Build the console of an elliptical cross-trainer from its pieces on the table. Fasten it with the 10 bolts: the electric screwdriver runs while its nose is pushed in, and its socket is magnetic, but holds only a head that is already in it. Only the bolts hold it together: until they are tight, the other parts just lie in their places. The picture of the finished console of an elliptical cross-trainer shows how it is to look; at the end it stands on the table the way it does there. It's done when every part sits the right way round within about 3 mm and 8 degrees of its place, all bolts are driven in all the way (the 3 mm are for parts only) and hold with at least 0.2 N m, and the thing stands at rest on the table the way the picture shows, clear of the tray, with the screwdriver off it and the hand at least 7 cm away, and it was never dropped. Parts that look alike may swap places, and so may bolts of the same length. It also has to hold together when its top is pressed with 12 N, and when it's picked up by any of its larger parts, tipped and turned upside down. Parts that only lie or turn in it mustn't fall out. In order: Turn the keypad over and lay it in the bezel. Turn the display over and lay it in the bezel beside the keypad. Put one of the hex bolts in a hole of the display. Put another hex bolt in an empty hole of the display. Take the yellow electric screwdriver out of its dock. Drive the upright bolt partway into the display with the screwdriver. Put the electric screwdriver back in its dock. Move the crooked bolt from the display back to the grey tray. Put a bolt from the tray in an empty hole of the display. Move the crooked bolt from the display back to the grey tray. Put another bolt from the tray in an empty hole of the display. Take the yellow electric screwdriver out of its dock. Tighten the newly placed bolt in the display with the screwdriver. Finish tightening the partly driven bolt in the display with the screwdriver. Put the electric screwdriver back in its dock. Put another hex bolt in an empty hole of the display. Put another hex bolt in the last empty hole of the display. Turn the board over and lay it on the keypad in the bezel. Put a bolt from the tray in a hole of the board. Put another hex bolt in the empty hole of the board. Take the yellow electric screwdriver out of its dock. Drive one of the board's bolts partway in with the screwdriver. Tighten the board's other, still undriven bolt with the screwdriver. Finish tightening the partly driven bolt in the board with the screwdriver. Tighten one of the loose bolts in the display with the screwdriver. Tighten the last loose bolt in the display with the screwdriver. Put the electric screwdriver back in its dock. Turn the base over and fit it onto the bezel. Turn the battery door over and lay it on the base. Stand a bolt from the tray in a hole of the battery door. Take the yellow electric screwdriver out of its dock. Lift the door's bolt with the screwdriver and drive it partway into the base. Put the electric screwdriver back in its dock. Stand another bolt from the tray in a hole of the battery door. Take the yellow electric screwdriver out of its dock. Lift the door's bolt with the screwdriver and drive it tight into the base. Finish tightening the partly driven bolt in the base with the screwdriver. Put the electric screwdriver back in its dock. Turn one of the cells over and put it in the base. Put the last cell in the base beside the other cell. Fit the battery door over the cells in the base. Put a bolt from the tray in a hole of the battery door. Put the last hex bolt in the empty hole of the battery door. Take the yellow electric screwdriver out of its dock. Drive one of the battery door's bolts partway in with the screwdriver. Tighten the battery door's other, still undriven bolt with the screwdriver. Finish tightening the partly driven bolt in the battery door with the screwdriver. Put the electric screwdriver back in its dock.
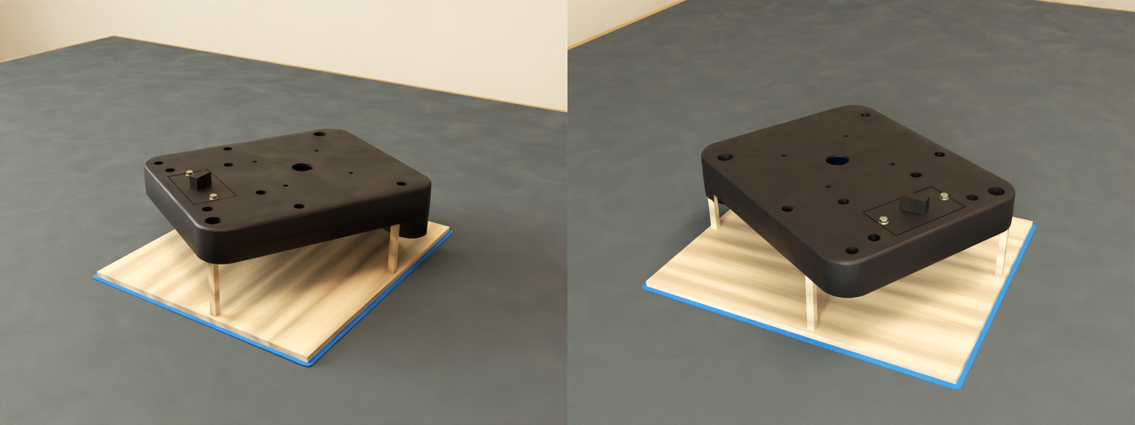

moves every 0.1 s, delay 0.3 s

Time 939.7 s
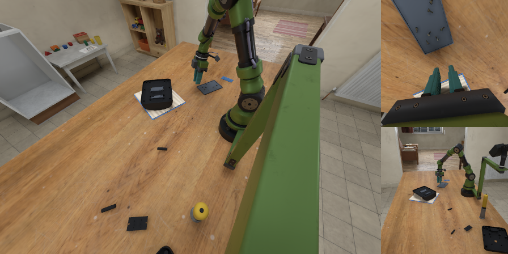C554 R507613416485598489531494405022e524509361

R519510517502518496500
R520511516502518496500
R521511515502518496500
R520510514502517496500
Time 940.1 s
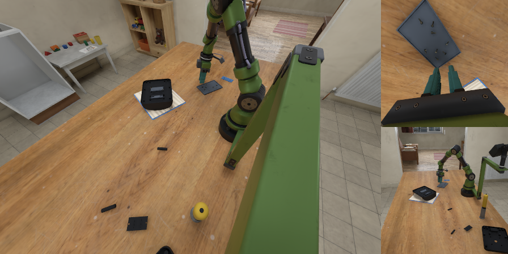C554 R515617424489599494503495400022e520512365

R518510513502515497500
R514508511502512498500
R507504506501507499500
R502501502
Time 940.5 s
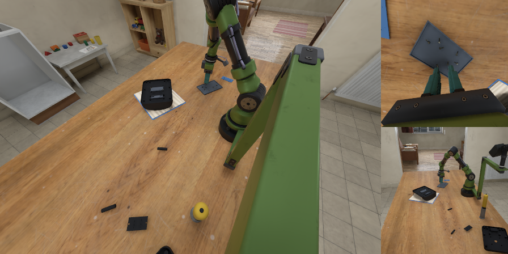C554 R524622430494600499477498403022e517516370

hold
hold
hold
hold
hold
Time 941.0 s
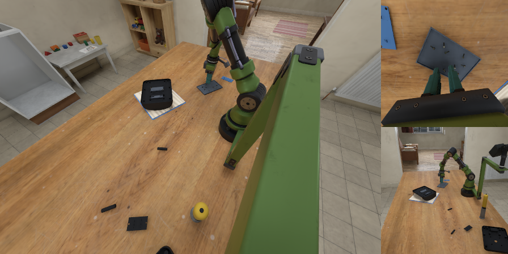C554 R527624432495600501468499405022e515518373

hold
R501502500500500499500
R502506501500501499500
R502507501500502500500
R501506501
R500504501
hold
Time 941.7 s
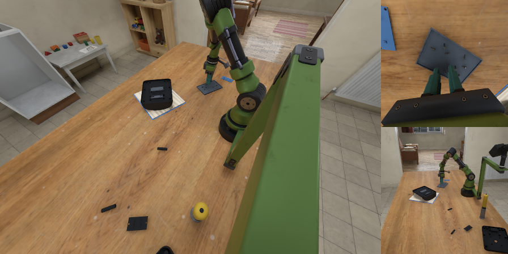C554 R528625433496600501467500406022e515519373

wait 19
R500500500500500500494
R500501500500496500500
R500503500500490500489
R500503501500486500500
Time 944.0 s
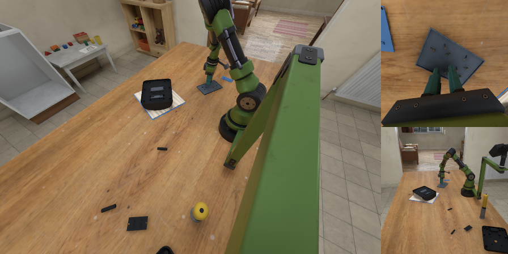C554 R528627433496600501466500406022e514520374

R501503502500485500500
R501505501501489500500
R500507500501495500500
R500506500
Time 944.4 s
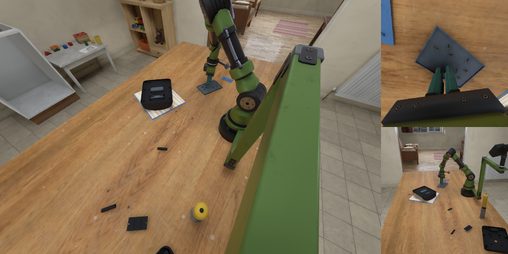C554 R528628433495600500482500402011e515520375

R500504500
R499503500500500500500
hold
R500500500
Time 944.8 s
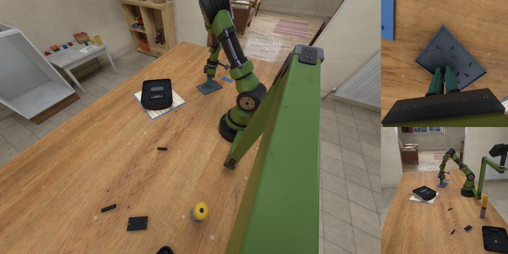C554 R528630433496600501489500401011e515521377

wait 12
R500500500500500501500
hold
hold
hold
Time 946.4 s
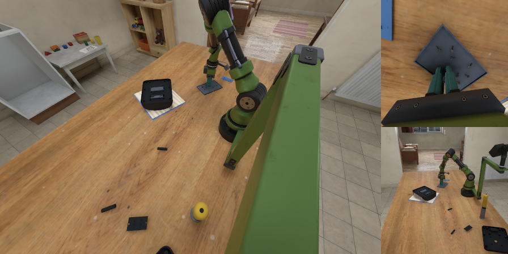C554 R528631433495600501489500401011e515521377

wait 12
R500501500500500501500
hold
hold
hold
hold
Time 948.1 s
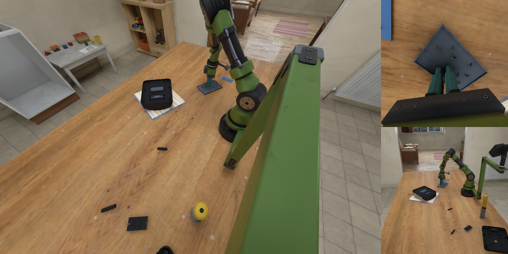C554 R528631433494600501489500401011e515521378

hold
hold
hold
hold
hold
hold
hold
hold
R500501500500500500489
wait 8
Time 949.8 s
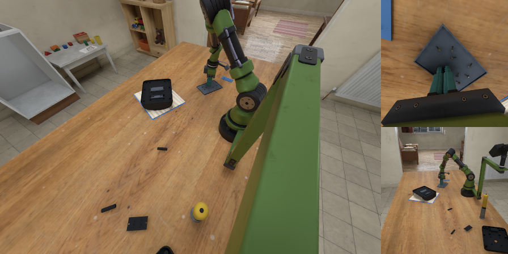C554 R528631433494600501489500401006e516521378

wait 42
R499497500500499500500
R498489500500497501500
R495484500500494502500
R491485498499488504500
R488488496498484506500
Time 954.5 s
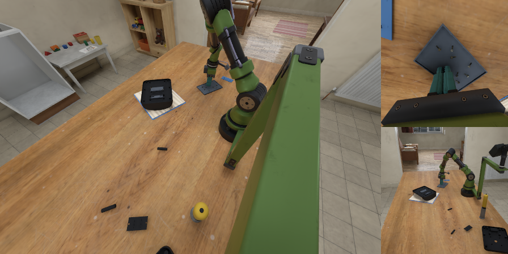C554 R527630433494600501490500400006e516520377

R487491495498483506500
R487492495498483506500
R487492495498483506500
R487493496499483507500
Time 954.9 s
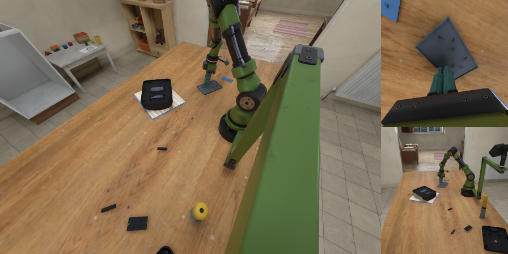C554 R523623432487599497510498400006e519517375

R487494496500483507500
R488494495500484507500
R487494495500484507500
R487495496500483507500
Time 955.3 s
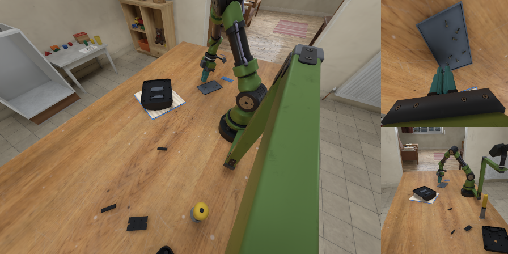C554 R518620430479597491535499406006e522515375

R488496497500483507500
R488496497501484508500
R488495496501484509500
R488495496502484508500
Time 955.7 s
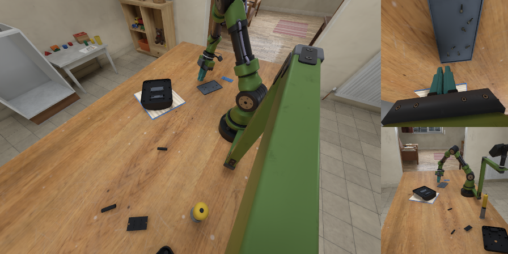C554 R512618428472595485558504419006e525514376

R488495496502484508500
R488495496502485509500
R488495496502485509500
R488496496502484509500
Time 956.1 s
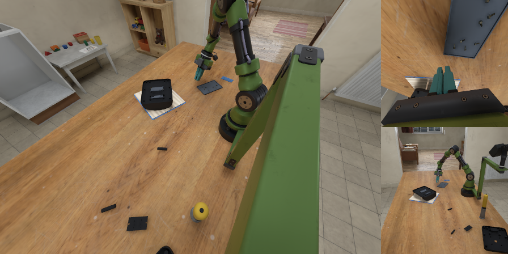C554 R506615426464591478577515438006e527514378

R488497496503484509500
R488496496503485509500
R489496495503485509500
R489496495504486510500
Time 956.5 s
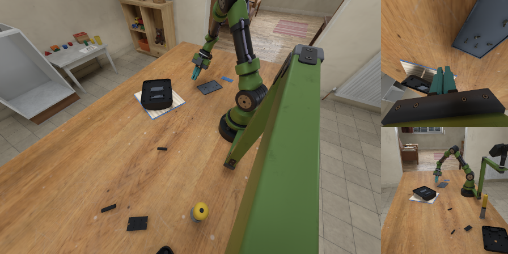C554 R501614425459587473586527456006e528515379

R489496495504486510500
R489496496504486510500
R488496497504485510500
R488497497504486511500
